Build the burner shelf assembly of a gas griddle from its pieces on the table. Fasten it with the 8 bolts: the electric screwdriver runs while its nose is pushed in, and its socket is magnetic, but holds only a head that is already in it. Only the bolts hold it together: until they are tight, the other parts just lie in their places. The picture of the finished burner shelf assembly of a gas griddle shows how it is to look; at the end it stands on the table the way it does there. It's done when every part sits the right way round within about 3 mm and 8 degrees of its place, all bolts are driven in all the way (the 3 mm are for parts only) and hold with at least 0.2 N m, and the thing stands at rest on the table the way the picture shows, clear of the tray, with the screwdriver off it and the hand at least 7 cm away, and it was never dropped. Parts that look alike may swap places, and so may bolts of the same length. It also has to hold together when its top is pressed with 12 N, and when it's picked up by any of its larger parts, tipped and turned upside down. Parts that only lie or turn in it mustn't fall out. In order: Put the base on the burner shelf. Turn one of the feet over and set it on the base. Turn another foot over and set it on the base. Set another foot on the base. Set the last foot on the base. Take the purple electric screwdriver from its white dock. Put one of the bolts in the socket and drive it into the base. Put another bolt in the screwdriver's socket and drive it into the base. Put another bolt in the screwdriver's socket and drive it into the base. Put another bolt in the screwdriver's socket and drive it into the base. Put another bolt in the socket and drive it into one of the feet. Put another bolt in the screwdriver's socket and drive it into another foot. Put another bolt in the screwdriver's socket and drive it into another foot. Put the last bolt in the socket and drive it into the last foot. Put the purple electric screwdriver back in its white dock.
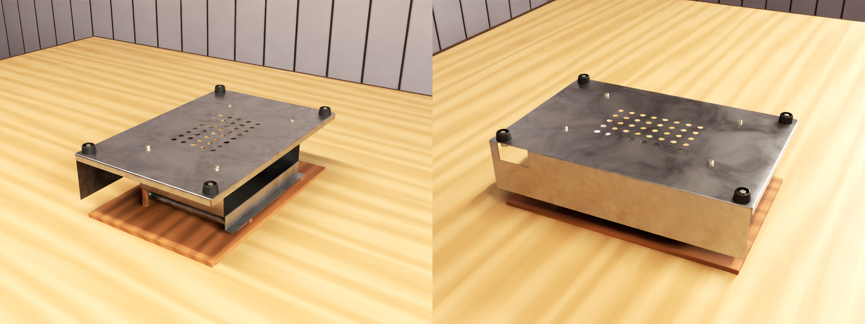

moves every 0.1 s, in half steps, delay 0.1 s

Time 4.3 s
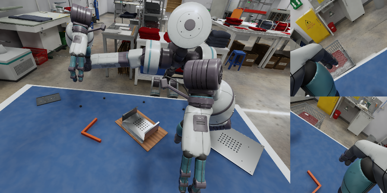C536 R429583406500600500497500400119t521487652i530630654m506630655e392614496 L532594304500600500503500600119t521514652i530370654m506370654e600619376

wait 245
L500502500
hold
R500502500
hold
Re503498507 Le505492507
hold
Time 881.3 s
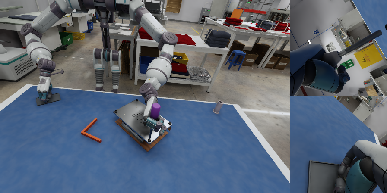C536 R335673451492599493506494400000t524543633i527573635m508554593e265591566 L531613348572503431569508572000t548426629i529453585m508453583e543567505

hold
R499504504
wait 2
Rt501500501
Rt501502501i500498501
Rt500505500i500496500
Ri500495500
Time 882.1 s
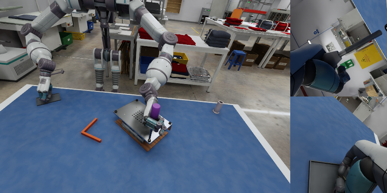C536 R335673451492599493506494400000t524544633i527572635m508554593e265591566 L531613348572503431569508572000t548426629i529453585m508453583e542567505

R500504502t500504500i500495500 Lm500489490
Rt500503500i500496501
Rt500503500i500496501
Rt500500499i500499500 Lm500490489
Rt501503498i501497499m501500497
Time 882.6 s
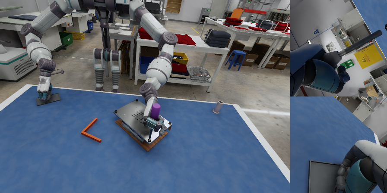C536 R335673451492599493506494400000t524549634i528567635m508554593e265591566 L531613348572503431569508572000t548426629i529453585m508453584e543567505

Rt501505498i501496498m501499496
Rm500500496e540558544
Rm500500496
Rm500500496
Rt500502499i500497499m500500496
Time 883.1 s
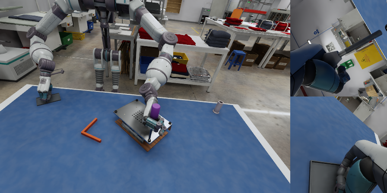C536 R335673451492600494506494400000t524550633i528566635m509554587e269598572 L531613348572503431569508572000t548426629i529453585m507453584e542567505

R500502500m500500496
R500494500
R500486502m500501498
R500474502500494500500
R502472502502484500500
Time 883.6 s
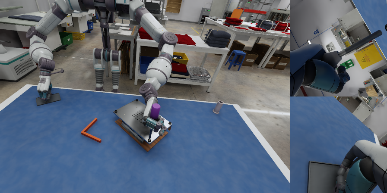C536 R335672451492599494506494400000t524550633i528566635m509554583e269598572 L531613348572503431569508572000t548426629i529453585m507453584e542567505

R504482501506466501500
R506496503510452499500
R506500503510444497500 Li502491485
R506500503508442497500
R505498505505442497500
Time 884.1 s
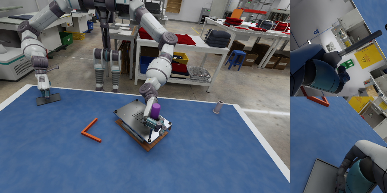C536 R337668452493600497542500409000t524550633i528566635m509555582e262586566 L531613348572503431569508572000t548426629i529453585m507453584e542567505

R505500505503442494500 Lm500490488
R503500505505442495500t501504498i501496498m500500499
R506500503505442497500m500500498
R506500503505442497500m500500497
R508500503505442497500 Lm500490489
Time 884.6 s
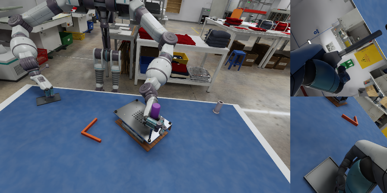C536 R338668453496600496582501442000t524550633i528566635m509555581e257574555 L531613348572503431568508572000t548426629i529453585m507453583e542567505

R508498503505442497500m500501499
R509500505505444497500
R508508503505448497500
R506518503504458499500
R502520500504476501500m500500499
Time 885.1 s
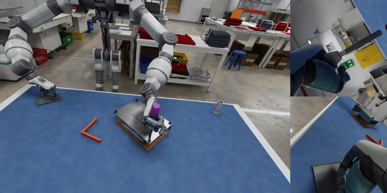C536 R340669454500600498599500487000t524550633i528566635m509556579e261576546 L531613348572503431568508572000t548426629i529453585m507453583e542567505

R502520502
R500516502502498500500
R500514502
hold
hold
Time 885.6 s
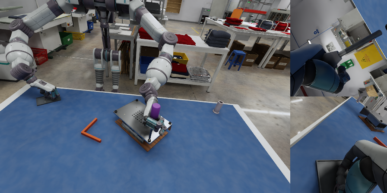C536 R340673454500600500600500494000t524550633i528565635m509556578e265579543 L531613348572503431569508572000t548426629i529453585m507453583e542567505

Rt501503499i500498499m500499502
Rm500499503
Lm501490489
Rm500500502 Li501490486
Rt500502499i500499499m500500501
Rt500501500i500499500m500500499
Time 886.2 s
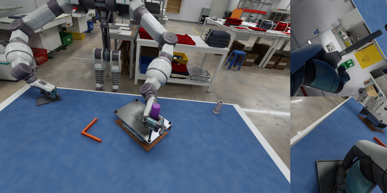C536 R340673454500600500600500494000t524550633i528565635m509555581e265579543 L531613348572503431569508572000t548426629i529453585m508453583e542567505

Rt500499500i500501500
Lm500490489
Rt500498500i500502500 Li502490486
Rt500498500
Rt500495500i499506501
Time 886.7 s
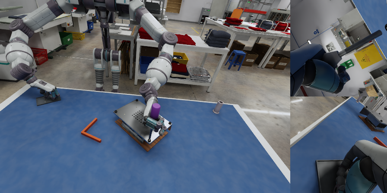C536 R340673454500600500600500494000t524549633i528566634m509555580e265579543 L531613348572503431569508572000t548426629i529453585m508453583e542567505

Rt500493500i498508501m500499505
Rt500493500i498509501m500500507
Rt501497500i499507501m500500508
Rt500501500m500500507
Ri499505501m500500506
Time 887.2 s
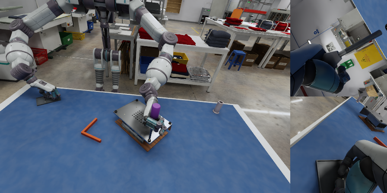C536 R340673454500600500600500494003t524541633i527575634m509554587e265579543 L531613348572503431569508572000t548426629i529453585m508453583e542567505

Rt500504499i500499500m500500503
Rt501505498i501496499m500500497
Ri501495499
Rm500500496
Rt500501500m500500496
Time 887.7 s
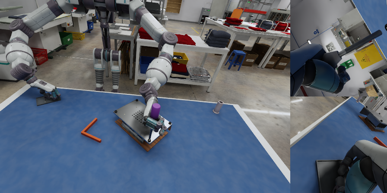C536 R340674454500600500600500494000t525547631i527573634m509554589e265580543 L531613348572503431569508572000t548426629i529453585m508453583e542567505

Rt499496502i499502502m500500505
Ri499502503
hold
Ri499502503
hold
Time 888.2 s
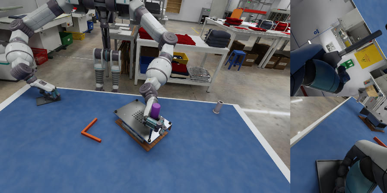C536 R340673454500600500600500494000t524544633i527572635m509554593e265579543 L531613348572503431569508572000t548426629i529453585m508453583e542567505

Ri499503502
hold
Ri499504502
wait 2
Ri499504502
hold
R500498500i499504502
R500490502i499504502 Lm500489490
R500474502498506500500
R500456500498514500500i500499500
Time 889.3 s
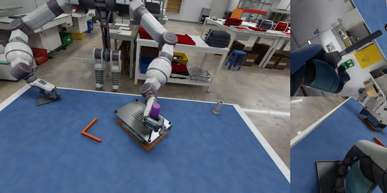C536 R340672454499600500600501494002t524543633i526576637m509554593e264579543 L531613348572503431569508572000t548426629i529453585m508453584e542567505

R500458500500528500500i500497499e473470518 Lm500490489
R500472502500544500500 Le503492496
R501486504500556500500i500498499
R500486502500560500500
R500488502498560498500
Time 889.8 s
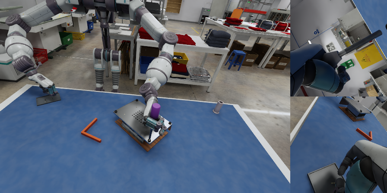C536 R340664454499600500591501460000t524543633i527574636m509554593e258573549 L531612348572502431569508572000t548426629i529453585m508453584e543566505

R502488502498558498500
R502488502498558500500
R502488502498560500500
R500490502498560500500
R500492502498560502500
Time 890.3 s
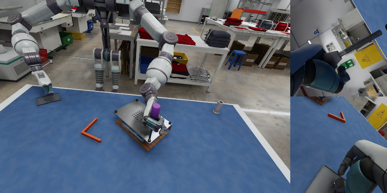C536 R340661454499600500562501422000t524543633i527573636m509554593e255572558 L531613348572503431569508572000t548426629i529453585m507453584e543566505

R500492502498560502500
R500492502500560502500
R500492500500560502500
R500492500500560502500
R500494502499560504500
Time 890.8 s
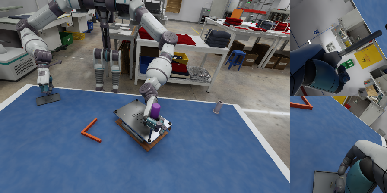C536 R340659455500600501514501401000t524543633i527573636m509554593e260583565 L531613348572503431569508572000t548426629i529453585m508453584e543566505

R500494502499560504500
R502496502499560504500
R500496502500560502500e555558486 Lm500490488
R500498502502560502500
R500496502501560504500
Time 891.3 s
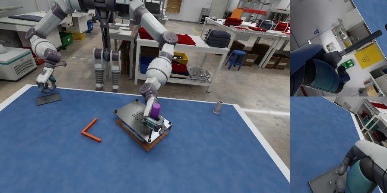C536 R340657455501600500456500410000t524543633i527573636m509554593e271598565 L531613348572503431569508572000t548426629i529453585m507453583e543566505

R502498502501560504500
R502498502502560502500
R502498502502560502500e569548468
R501498504504558503500
R500500502503550505500
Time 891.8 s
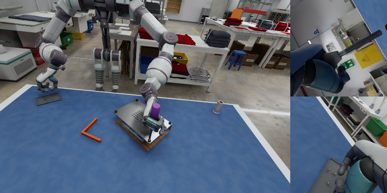C536 R341656455501600499416501445000t524543633i527573636m509554593e288612560 L531613348572503431569508572000t548426629i529453585m507453583e543566505

R500500502501534504500
R500500502502524502500
R502498498502520502500e560534503
R505498497500520500500e615566527 Lm501490489
R504502501500520500500e657582545
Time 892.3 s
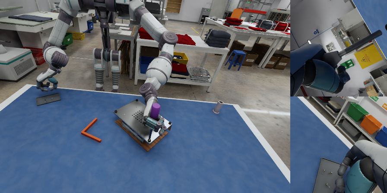C536 R341655455500600500405500470000t524543633i527573636m509554593e301620557 L531613348572502431569508572000t548426629i529453585m507453583e543566505

R501504506502524502500e674574539
R499502506501530504500e679554522
R499502504501534504500e667534506 Lm500490489
R499502504501532504500e638516496
R499504504501528504500e604506491
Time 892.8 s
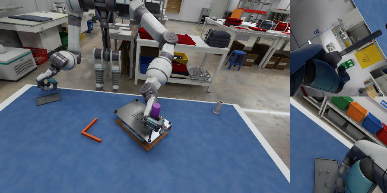C536 R341655455502600500400502495000t524543633i527573636m509554593e343636564 L531613348572503431569508572000t548426629i529453585m508453583e543566505

R500502502499518504500
hold
R500500502
hold
Li502491485
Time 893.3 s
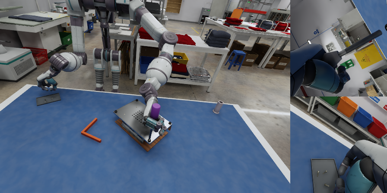C536 R340655456500600500400500506000t524543633i527573636m509554593e357637563 L531613348572503431569508572000t548426629i529453585m508453583e543566505

hold
hold
hold
hold
hold
hold
hold
hold
hold
Li501490486
Lm500490489
hold
hold
hold
hold
hold
hold
hold
hold
hold
hold
hold
Li502491486
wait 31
Li502490486
hold
hold
hold
hold
hold
hold
hold
hold
hold
hold
hold
hold
hold
hold
hold
hold
hold
hold
hold
R500508502500496500500 Li501490486
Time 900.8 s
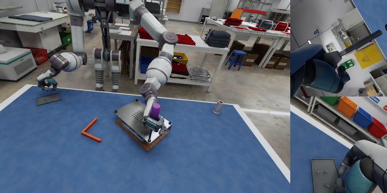C536 R341655456500600500400500506000t524543633i527573636m509554593e357637563 L531613348572503431569508572000t548426629i529453585m508453583e543566505

R500522502496490501500
R499540504491482505500
R497556504487476508500
R497562506489476508500
R499558504491482505500
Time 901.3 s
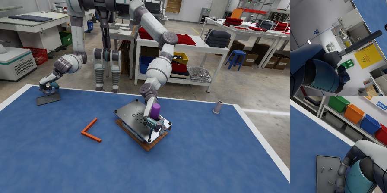C536 R340665456496600494400495492000t524543633i527573636m509554593e354638571 L531613348572503431569508572000t548426629i529453585m508453583e543566505

R500544502494490501500
R500530502
R498514500 Li502490486
hold
R500502502 Lm501489490
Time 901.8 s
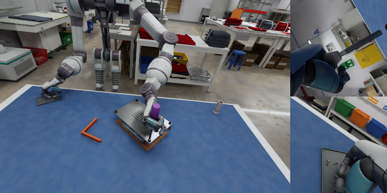C536 R340673456495599491401494486000t524543633i527573636m509554593e351638578 L531613348572503431569508572000t548426629i529453585m508453583e543566505

hold
R500500502
Lm500490489
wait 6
Li502491485
hold
hold
R500500498
R500502498
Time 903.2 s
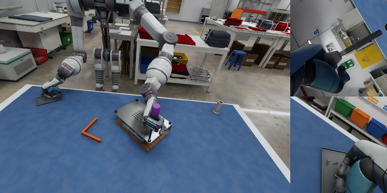C536 R340673456495599491401494486000t524543633i527573636m509554593e351639578 L531613348572503431569508572000t548426629i529453585m508453584e543566505

hold
R498504500t500501500i500498499
Rt501504500i501494499
Ri501495500
R500502500i500495500
Rt500503501i500496500
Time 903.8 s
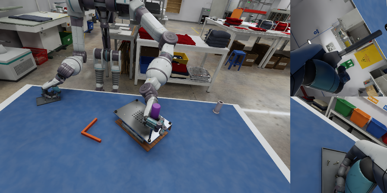C536 R340673456495599491401494486000t524546632i527569635m509554593e351638578 L531613348572503431569508572000t548426629i529453585m508453584e543566505

R500496502 Lm500490488
Rt500503500
R498502500t500500499
Rt500502498i501496498m500500498
R500502500t500504498i501495497m500499496e570502508 Lm500490489
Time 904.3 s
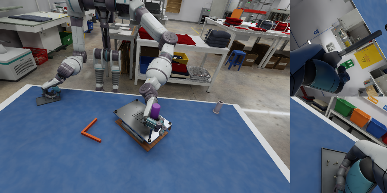C536 R340673456495599491401494486000t524549633i528566636m509554593e351639578 L531613348572503431569508572000t548426629i529453585m508453583e543566505

hold
Rt500503499i500498499m500500498 Li501490486
Rt501500500i500499500m500501502
Rt500499500i500501500
Rt500498500
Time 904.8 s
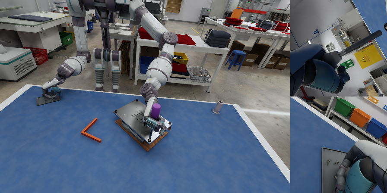C536 R340673456495599491401494486000t524549633i528565635m509554590e360639579 L531613348572503431569508572000t548426629i529453585m507453583e543566505

Rt500498500i500502500m500500501
Rt500498500i500502500
Rt500495500i499505500
Rt500493501i499507500
Rt500492501
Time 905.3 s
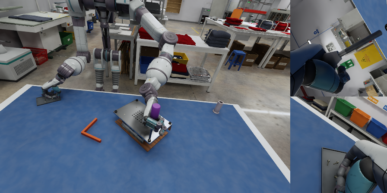C536 R340673456495599491401494486000t524546632i528568635m509554592e360639579 L531613348572503431569508572000t548426629i529453585m507453583e543566505

Rm500500501
R500500500t500495501 Li502490486
R500494500e486500498
R500486500t500497502e473500494
R498472500t500501501e463500491
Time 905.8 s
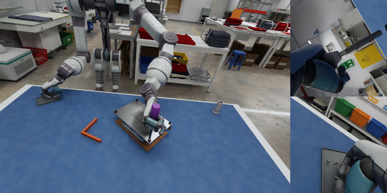C536 R340673456495599491401494486005t524538633i527573635m509554593e359639579 L531613348572503431569508572000t548426629i529453585m507453583e543566505

R498458500t500504500
R498440500t500505499
R500430500e495496479
R502438500t500502500
R500456500
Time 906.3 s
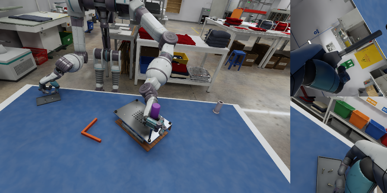C536 R340661456495599490401494486002t524542633i527573635m509554593e354639576 L531613348572503431569508572000t548426629i529453585m507453583e543566505

R500480502t500501500
hold
hold
hold
hold
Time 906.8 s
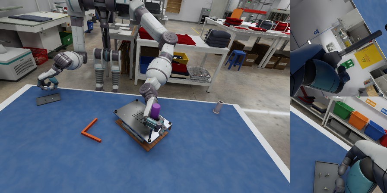C536 R340655456495599491401494486000t524543633i527573635m509554593e354638574 L531613348572503431569508572000t548426629i529453585m507453583e543566505

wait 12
Lm501489490
hold
hold
Lm500490489
hold
hold
hold
hold
hold
hold
hold
hold
hold
hold
hold
Li502491485
hold
hold
hold
Lm500490488
hold
hold
hold
Lm500490489
hold
hold
hold
hold
hold
hold
hold
hold
hold
hold
hold
Li501490486
hold
hold
hold
hold
Li502490486
hold
hold
hold
hold
hold
hold
hold
hold
Lm501490489
hold
hold
hold
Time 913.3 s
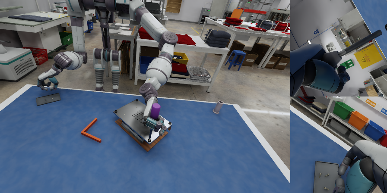C536 R340655456495599491401494486000t524543633i527573635m509554593e354638574 L531613348572503431569508572000t548426629i529453585m508453583e543566505

hold
hold
hold
hold
hold
Lm500489489
hold
hold
hold
hold
hold
hold
hold
hold
hold
hold
hold
hold
hold
hold
Lm500490489
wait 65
Lm500489490
R500510500500496500500
R500526500500492500500
R500548500500484500500 Lm500490489
R502566500498478500500e456500538
R502566500498480500500e433498531
